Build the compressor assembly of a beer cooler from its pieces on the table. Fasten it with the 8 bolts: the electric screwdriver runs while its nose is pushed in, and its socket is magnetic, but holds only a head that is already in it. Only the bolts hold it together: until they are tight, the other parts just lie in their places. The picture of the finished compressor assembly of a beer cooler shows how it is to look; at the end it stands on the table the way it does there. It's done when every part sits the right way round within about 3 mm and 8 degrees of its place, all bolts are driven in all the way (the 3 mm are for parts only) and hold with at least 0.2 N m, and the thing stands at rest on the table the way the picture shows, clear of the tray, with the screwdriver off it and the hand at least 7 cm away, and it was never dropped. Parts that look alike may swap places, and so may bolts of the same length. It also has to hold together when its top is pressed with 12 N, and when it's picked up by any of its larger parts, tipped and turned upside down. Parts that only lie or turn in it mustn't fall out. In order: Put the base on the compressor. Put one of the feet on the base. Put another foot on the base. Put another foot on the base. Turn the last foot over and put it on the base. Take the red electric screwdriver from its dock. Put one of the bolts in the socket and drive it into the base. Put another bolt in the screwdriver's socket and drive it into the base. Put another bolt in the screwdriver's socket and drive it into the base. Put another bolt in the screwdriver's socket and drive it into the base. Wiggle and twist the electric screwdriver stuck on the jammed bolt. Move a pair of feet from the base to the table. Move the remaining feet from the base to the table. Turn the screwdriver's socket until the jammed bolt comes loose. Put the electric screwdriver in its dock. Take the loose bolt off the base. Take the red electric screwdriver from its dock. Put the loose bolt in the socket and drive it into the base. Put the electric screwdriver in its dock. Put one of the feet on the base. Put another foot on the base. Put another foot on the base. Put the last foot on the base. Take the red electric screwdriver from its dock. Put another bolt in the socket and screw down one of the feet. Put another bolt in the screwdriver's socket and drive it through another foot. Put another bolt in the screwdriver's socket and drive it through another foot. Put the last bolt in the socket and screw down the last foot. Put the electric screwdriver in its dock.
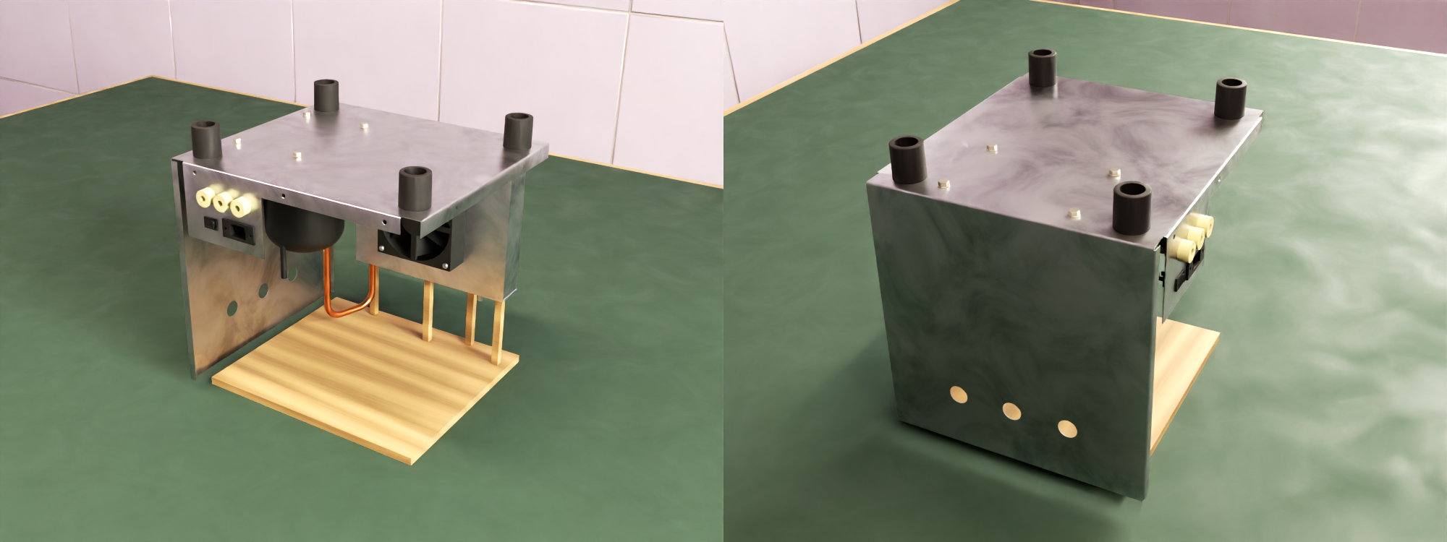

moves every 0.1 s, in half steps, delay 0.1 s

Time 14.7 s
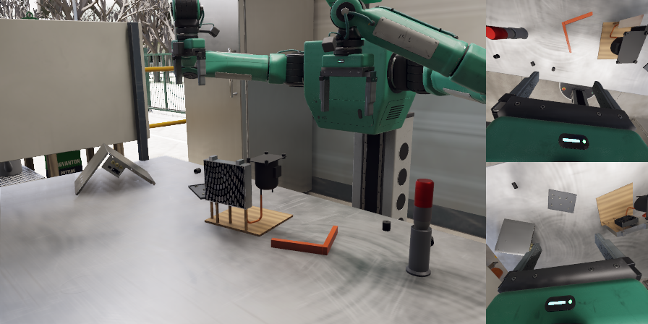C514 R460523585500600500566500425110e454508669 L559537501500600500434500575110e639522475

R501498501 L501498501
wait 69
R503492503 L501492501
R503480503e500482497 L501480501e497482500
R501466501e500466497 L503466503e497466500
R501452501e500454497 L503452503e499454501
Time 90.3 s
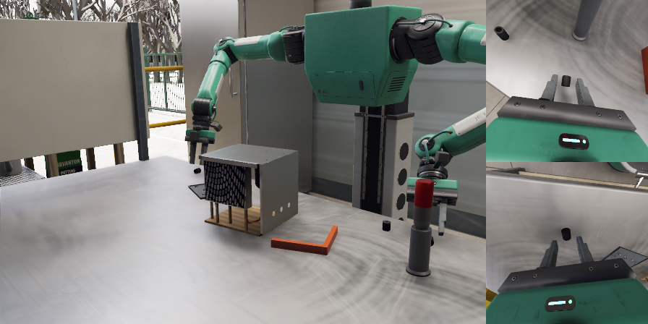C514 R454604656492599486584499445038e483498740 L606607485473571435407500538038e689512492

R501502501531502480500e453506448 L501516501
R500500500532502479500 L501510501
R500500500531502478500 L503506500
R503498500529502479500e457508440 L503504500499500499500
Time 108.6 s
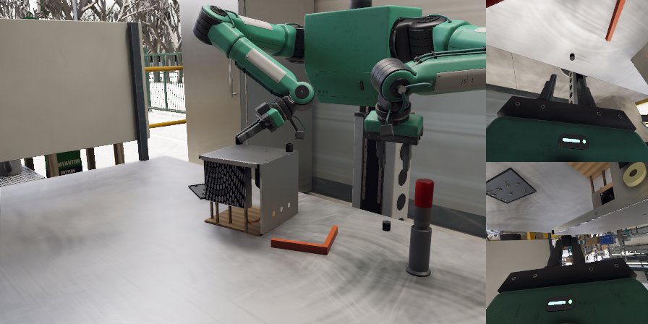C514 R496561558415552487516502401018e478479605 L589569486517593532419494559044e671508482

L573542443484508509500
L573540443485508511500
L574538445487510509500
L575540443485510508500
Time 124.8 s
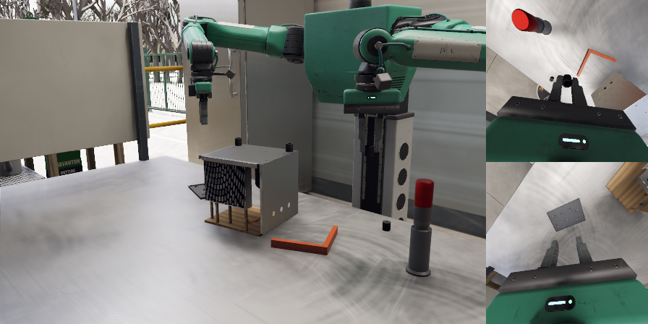C514 R468555598500600500518500402035e456479689 L562555482501600500402501518019e652507477

L405498547501480501500
L408502547500480500500
L408500544499480501500
L408498545499480501500
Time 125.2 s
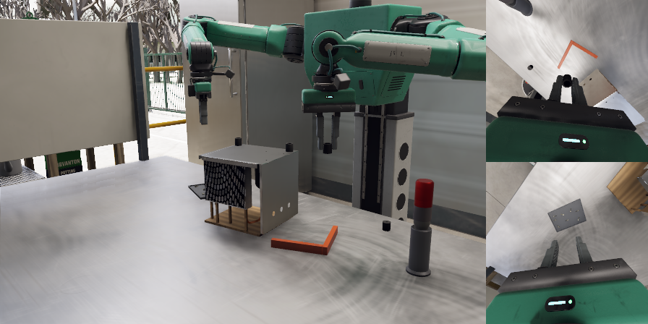C514 R468555599500600500518500402035e456478689 L542555491501600500400501503019e630511477

R501498501 L408496544499482501500
L410498546501482501500
L414504542501482501500
L427510536499484501500
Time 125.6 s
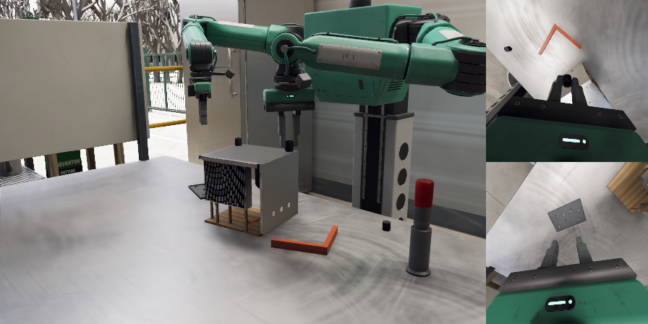C514 R468555599500600500518500402035e456478689 L521555501501600501401501489019e609513481

L445516528499488501500
L461520522500492503500
L479522513
L496520504500498500500e490504504
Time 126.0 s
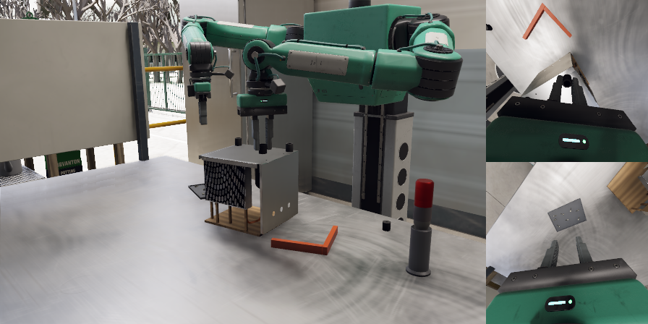C514 R467555599500600500518500402035e456478689 L510559506500600500402500481019e600515485

L503514500
L503506500
hold
L503500500
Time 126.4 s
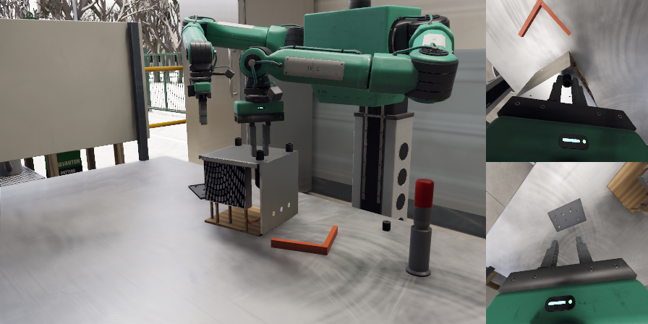C514 R468555599500600500518500402035e457478689 L509562507500600500402500480019e599515485

hold
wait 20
L503500500
L504502499
L504502499
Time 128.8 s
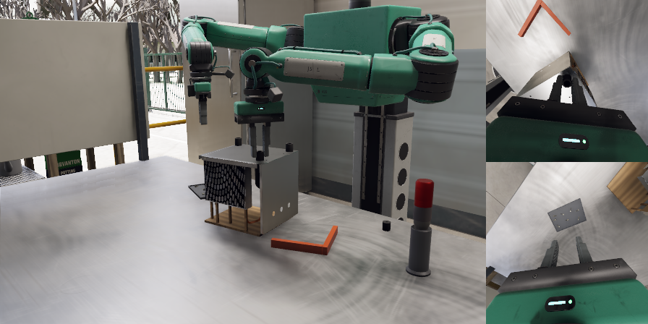C514 R468555599500600500518500402035e456478689 L510563506501600500402501480019e600516485

L504502499
hold
hold
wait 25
L503498500500500500517
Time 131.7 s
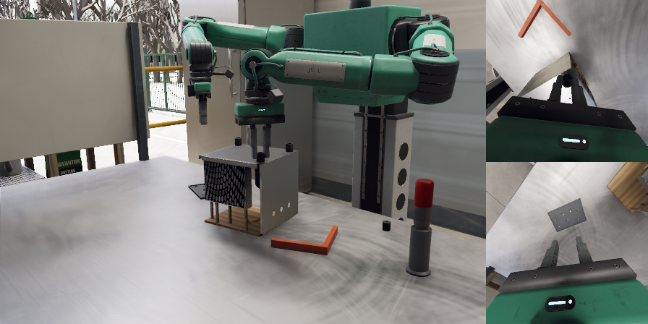C514 R468555599500600500518500402035e456478689 L510563506501600500402501480019e600516484

hold
hold
hold
L501496501
L501490501
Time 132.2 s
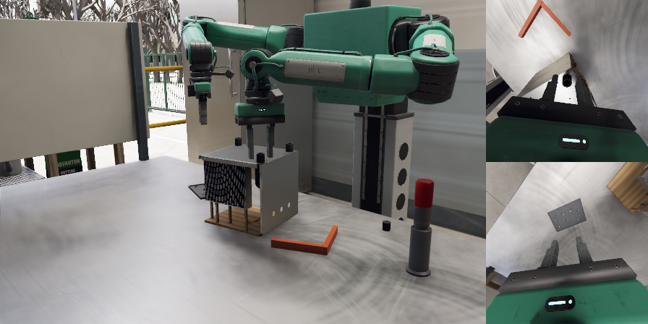C514 R468555599500600500518500402035e456478689 L510563506501600500402501480036e600516484

L501480501
L504470502
L507464502
L513462499
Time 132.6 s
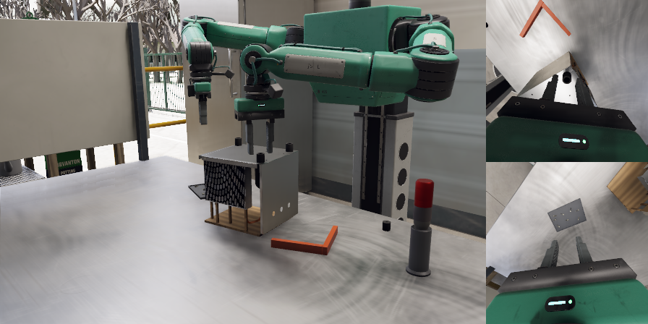C514 R468555599500600500518500402035e456478689 L510559506501600500402501480036e600514484

L527468500
L547478501
L567490499
L584502500
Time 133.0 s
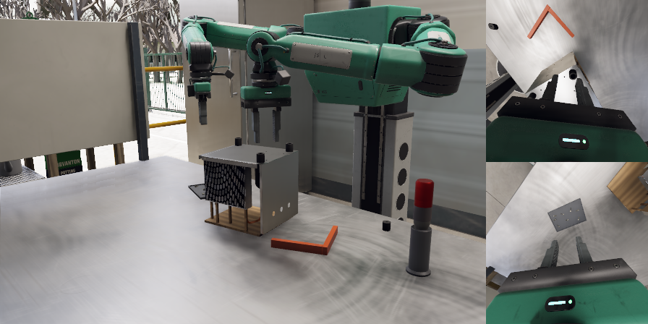C514 R467555599500600500518500402035e456478689 L517553506500600500402500480036e607512481

L595512501e585504481
L596522500
L594534500500500500505
L591546502
